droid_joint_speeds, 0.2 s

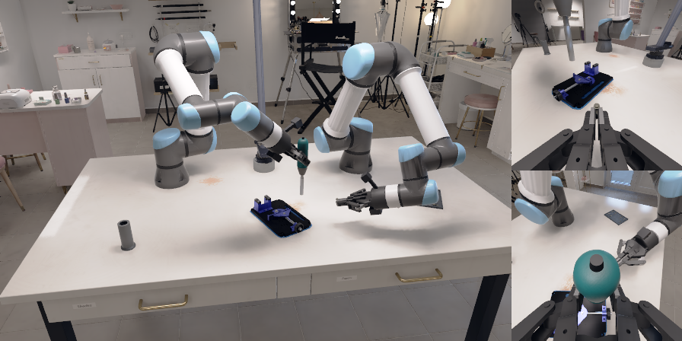R joints 19 16 94 102 43 -100, 491 57 263, -32 67 -67, 90 43 -1, 35. L joints -12 30 103 70 46 20, 506 210 93, -48 -82 -33, -86 50 1, 3. Camera 1625 -210 785, -89 9 -44, 12 99 -3

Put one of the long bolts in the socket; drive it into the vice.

[0.12, 0.20, -0.37, -0.04, -0.01, 0.18, 0.71, 0.28, 0.33, -0.30, -0.60, -0.42, -0.44, 1.00]
